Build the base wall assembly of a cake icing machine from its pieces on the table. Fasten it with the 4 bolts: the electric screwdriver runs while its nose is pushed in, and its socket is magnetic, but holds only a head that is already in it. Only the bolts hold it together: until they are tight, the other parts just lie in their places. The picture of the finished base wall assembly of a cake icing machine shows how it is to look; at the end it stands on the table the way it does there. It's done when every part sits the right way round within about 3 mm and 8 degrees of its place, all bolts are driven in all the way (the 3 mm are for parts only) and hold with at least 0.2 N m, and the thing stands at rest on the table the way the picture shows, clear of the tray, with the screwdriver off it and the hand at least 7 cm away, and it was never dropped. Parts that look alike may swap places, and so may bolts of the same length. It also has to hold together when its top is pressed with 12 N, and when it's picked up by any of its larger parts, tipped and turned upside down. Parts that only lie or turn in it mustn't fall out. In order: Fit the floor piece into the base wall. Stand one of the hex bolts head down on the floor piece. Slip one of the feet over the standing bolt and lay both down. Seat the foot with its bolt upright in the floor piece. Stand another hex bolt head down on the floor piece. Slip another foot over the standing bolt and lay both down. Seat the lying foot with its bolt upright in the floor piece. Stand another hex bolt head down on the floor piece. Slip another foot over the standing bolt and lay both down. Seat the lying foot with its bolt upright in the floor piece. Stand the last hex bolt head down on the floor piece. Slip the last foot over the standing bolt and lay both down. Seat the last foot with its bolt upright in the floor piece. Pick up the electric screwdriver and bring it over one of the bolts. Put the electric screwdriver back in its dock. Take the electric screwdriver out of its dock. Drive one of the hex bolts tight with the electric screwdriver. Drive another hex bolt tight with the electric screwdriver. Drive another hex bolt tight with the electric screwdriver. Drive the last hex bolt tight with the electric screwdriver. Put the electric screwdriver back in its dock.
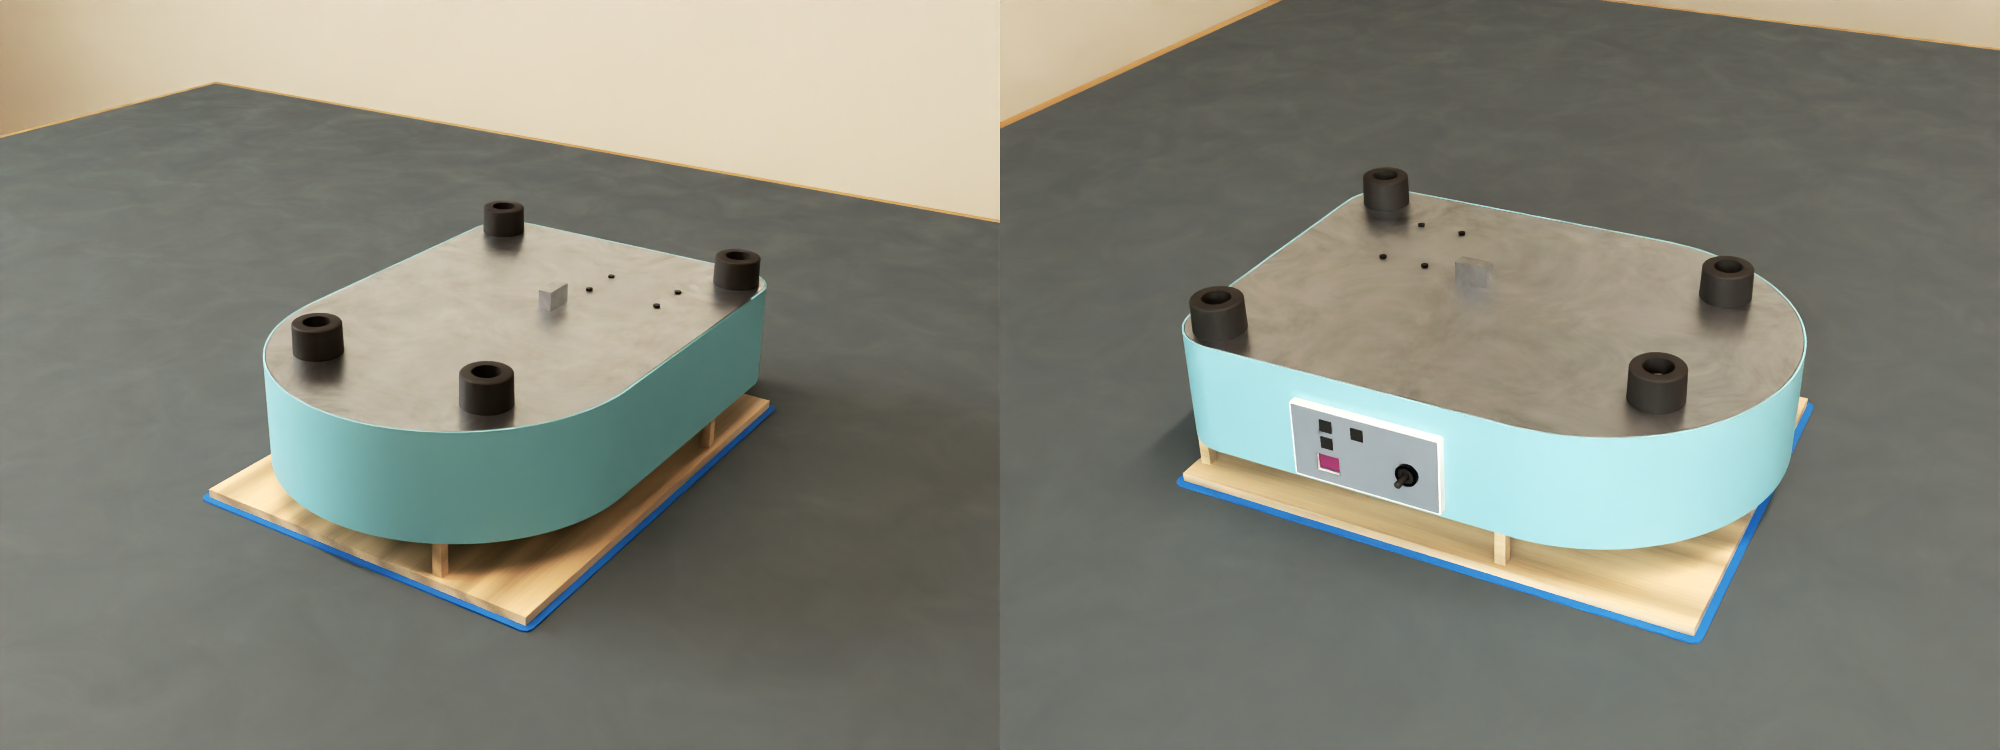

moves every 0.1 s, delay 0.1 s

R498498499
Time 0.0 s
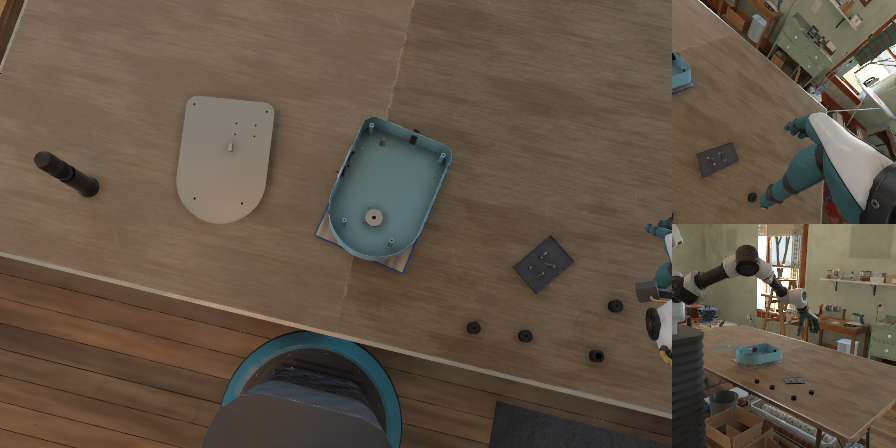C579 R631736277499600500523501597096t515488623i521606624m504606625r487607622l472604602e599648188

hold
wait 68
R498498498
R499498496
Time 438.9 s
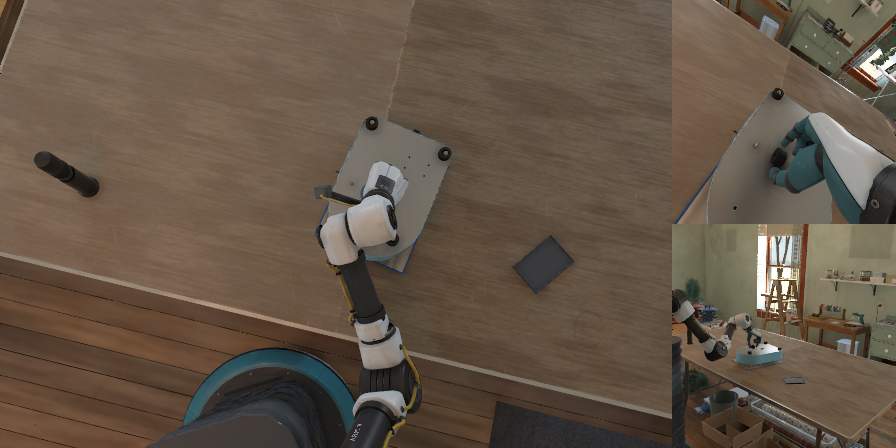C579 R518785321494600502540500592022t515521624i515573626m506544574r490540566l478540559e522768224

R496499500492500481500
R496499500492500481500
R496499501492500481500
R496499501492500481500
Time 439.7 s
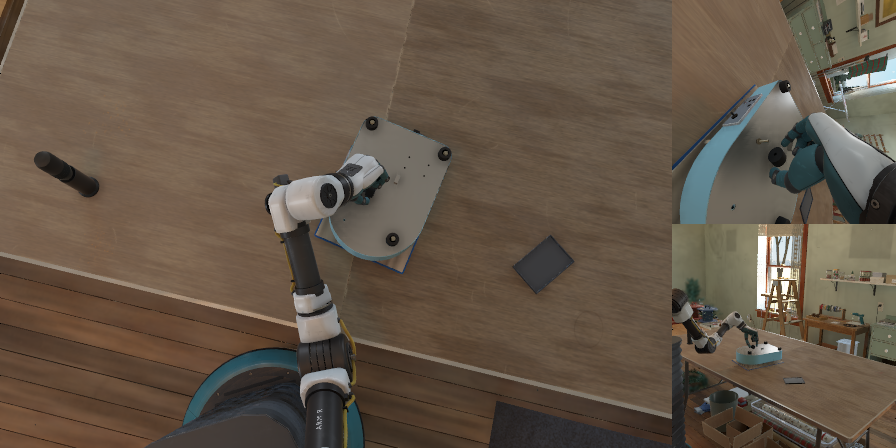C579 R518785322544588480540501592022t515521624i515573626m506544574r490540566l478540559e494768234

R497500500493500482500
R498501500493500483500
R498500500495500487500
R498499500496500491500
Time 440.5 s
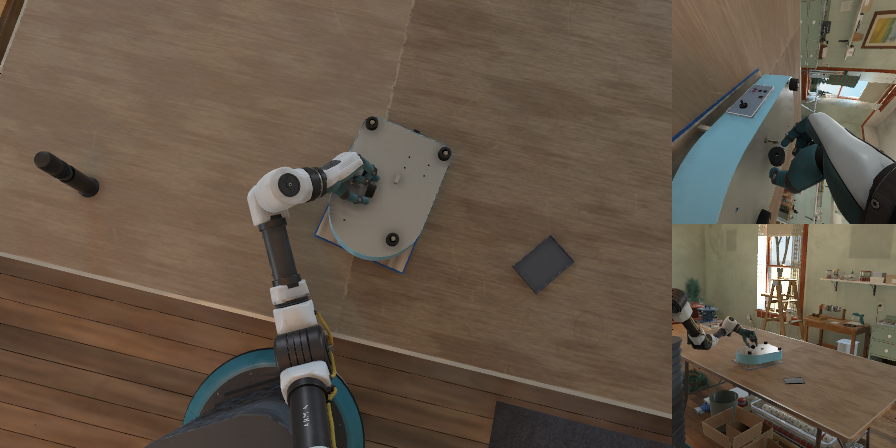C579 R517785322570564469540501592022t515521624i515573626m506544574r490540566l478540559e485765237

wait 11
R499500499
R499501499
R499502499
hold
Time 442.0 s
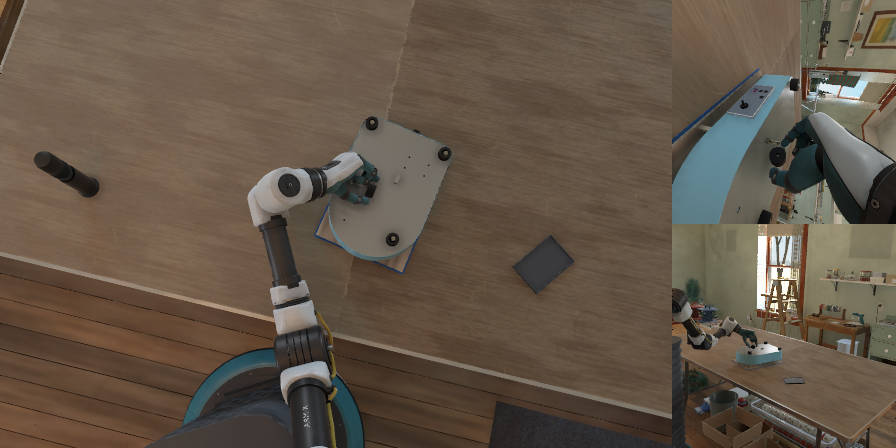C579 R517786322570565469540501592022t515521624i515573626m506544574r490540566l478540559e485765237

hold
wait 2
Rt499505500i500494500
hold
Ri500494500
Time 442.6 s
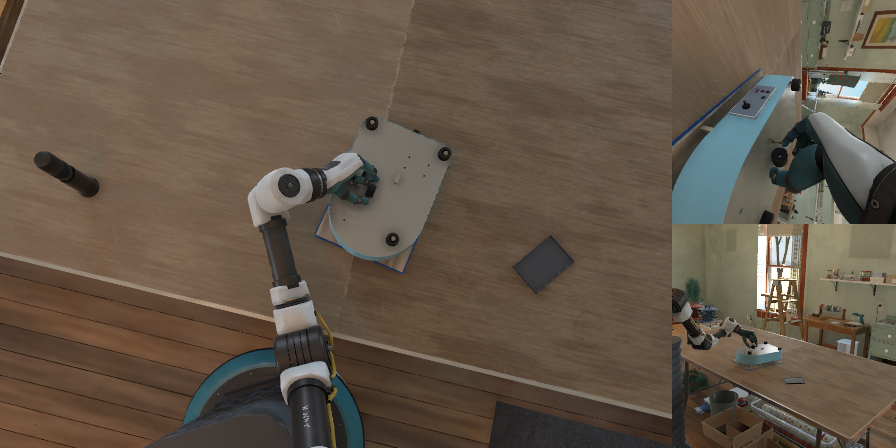C579 R517786322570565469540501592021t515522624i515572626m506544574r490540566l478540559e485765237

Rt500504500i500493500
Rt500504500i500494500
Ri500493500
Ri501495498
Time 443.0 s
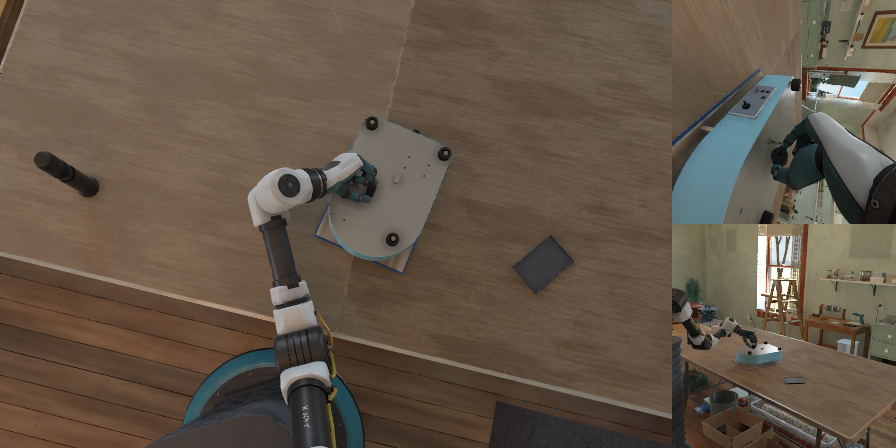C579 R517786322570565469540501592013t515526624i515566626m506544574r490540566l478540559e485765237

Rt501507498i502491497m500500497r500500497l501500498
Ri501492497
Rt501510498i501492498m500500497r500500497l501500497
Rm500500497r500500497
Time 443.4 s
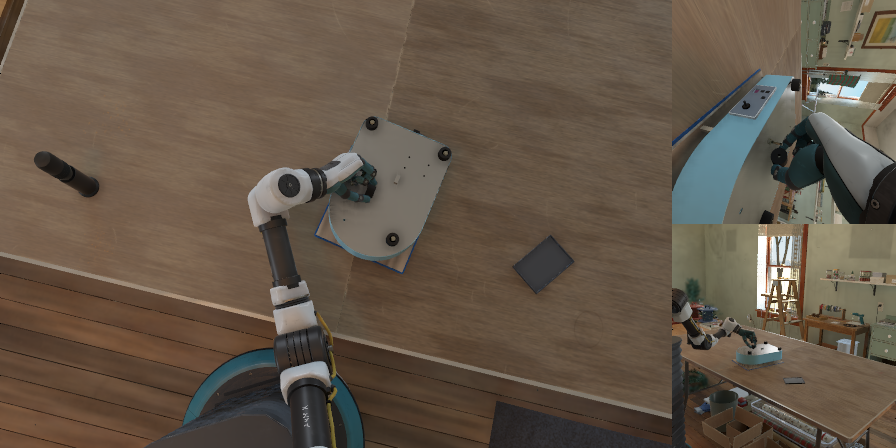C579 R517786322570565469540501592012t515526624i516563625m507544572r490540564l479540558e485765237

Rt501509498m500500497r500500497l500500498
Ri501491498m500500497r500500497l500500498
R499495499501500502500m500500497r500500497l500500498
R499492499502500504500m500500497r500501498l500501498
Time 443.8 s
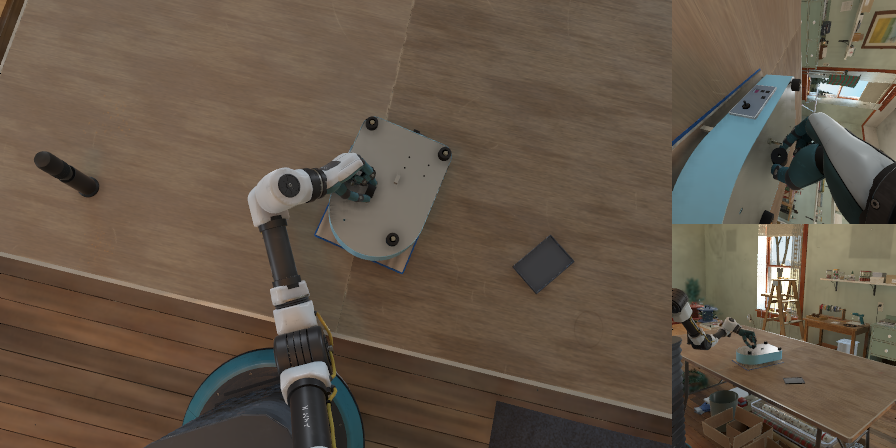C579 R517786322570565469540501592012t515527624i515564626m507544569r490540560l479540555e485765237

R500491499504500508500m500500497l500501498
R500493498506500512500r499501499
R501494498507500515500r499501499l500501499
R501494498507500517500
